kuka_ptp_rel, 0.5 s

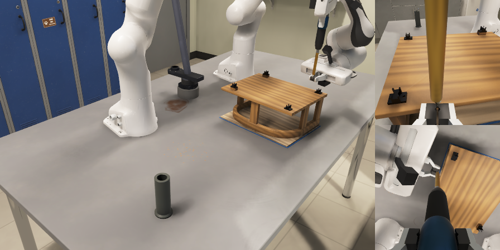R joints 33 22 19 84 -7 76 42, 510 138 376, 1 0 -100, 18 -98 0, 34. L joints -1 26 4 127 73 85 28, 512 149 165, -26 -95 -19, -96 27 0, 2. Camera 939 -1093 620, -58 67 -47, 76 65 0

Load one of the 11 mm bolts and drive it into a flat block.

R: PTP_REL {A1 -0.04, A2 -0.21, A3 0.02, A4 0.88, A5 0.04, A6 -0.67, A7 0.08}
R: GRIP(0.3)
L: GRIP(0.1)
